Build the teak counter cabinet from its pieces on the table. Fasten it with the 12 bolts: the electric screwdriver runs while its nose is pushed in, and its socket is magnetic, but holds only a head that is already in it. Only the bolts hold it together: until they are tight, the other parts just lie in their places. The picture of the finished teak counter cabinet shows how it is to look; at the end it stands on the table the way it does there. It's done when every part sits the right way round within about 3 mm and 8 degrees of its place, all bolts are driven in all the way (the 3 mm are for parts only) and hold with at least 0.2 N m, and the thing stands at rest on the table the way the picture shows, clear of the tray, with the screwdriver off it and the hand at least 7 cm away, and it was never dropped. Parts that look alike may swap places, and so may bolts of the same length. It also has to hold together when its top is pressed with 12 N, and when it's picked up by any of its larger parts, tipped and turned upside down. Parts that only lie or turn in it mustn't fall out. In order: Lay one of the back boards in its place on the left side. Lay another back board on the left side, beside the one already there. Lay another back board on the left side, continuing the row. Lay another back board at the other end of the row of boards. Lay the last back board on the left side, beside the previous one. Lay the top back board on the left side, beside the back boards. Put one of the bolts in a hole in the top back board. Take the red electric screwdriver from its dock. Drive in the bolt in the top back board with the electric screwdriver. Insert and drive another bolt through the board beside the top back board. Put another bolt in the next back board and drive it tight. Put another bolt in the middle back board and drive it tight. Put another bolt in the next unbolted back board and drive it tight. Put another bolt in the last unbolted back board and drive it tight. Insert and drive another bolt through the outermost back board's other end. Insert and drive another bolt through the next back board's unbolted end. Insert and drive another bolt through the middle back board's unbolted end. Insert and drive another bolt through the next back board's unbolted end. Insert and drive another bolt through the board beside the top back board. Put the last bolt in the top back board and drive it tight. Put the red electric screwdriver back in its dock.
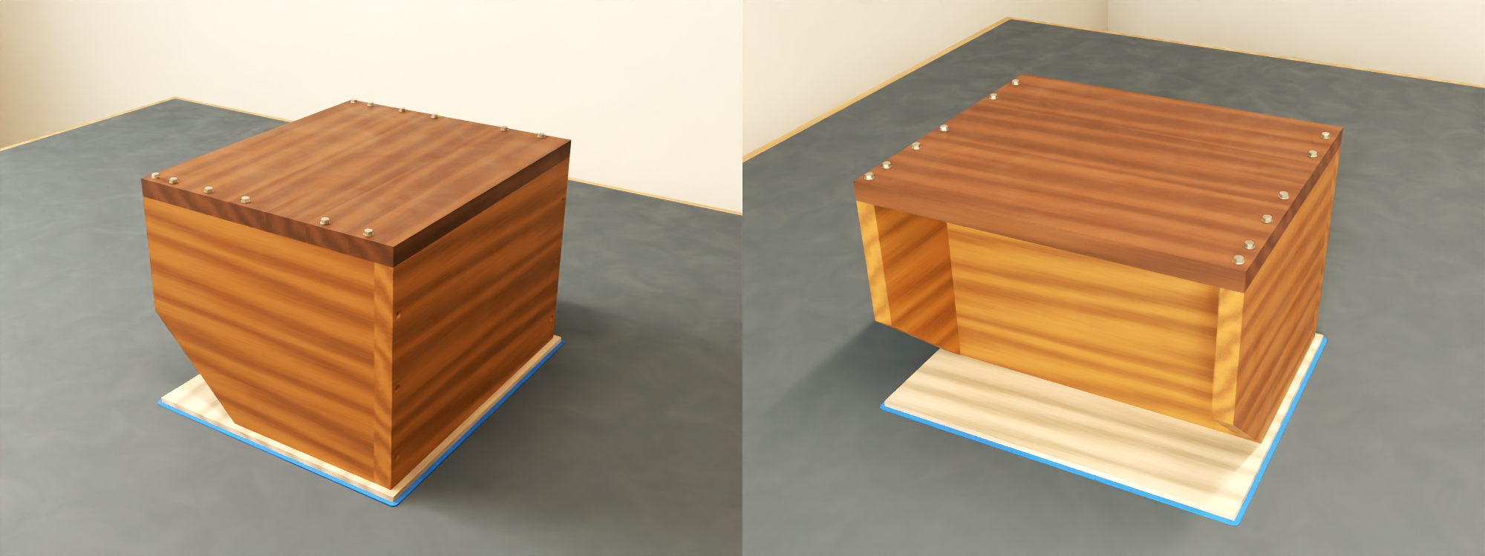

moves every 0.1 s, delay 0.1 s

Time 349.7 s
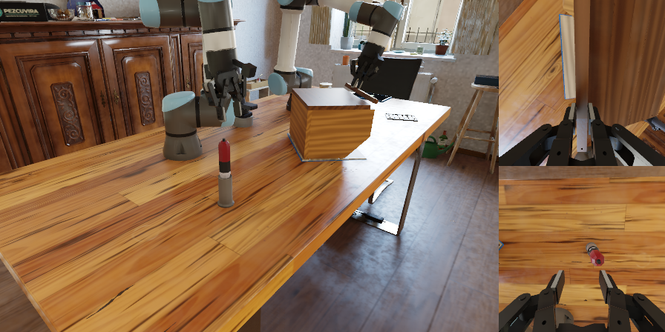C525 R485558451510599495436503423052 L606561572468595498406468494016

R492507488502497506500
R496504493501498504500
hold
hold
R500500500
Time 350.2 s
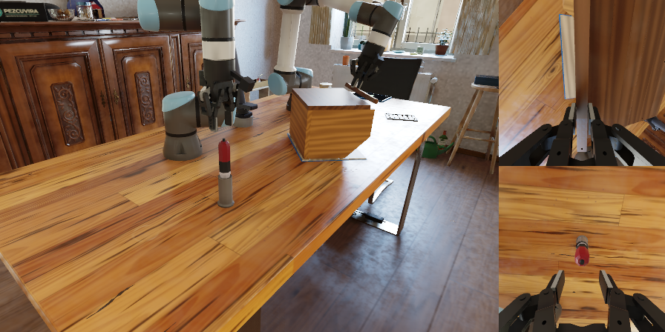C525 R481561446500600500441500419052 L606561572468595498406468494016

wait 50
L500501500500500499500
L499503500
L499505500500500498500
L499505501
L499505501500500498500
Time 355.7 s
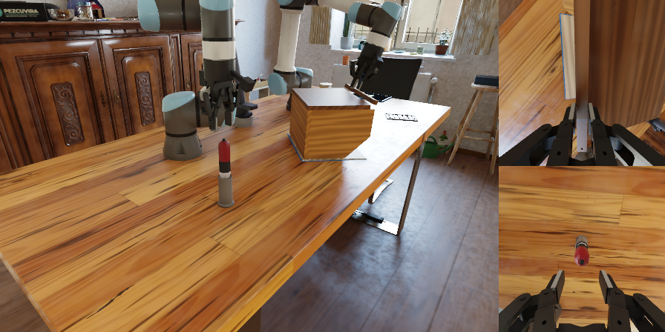C525 R481561446500600500441500419052 L606562572469595498405469493016

L499506500500500498500
L498506500
L498504500499500499500
L498503500
L499503500
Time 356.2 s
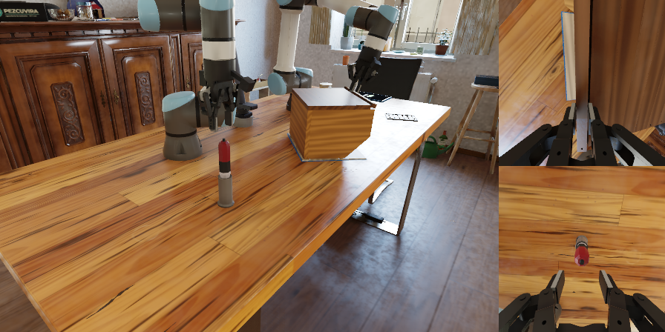C525 R481561446500600500441500419052 L605565573472596498404472494016

L500503500
L501502500
L500500500
hold
hold
hold
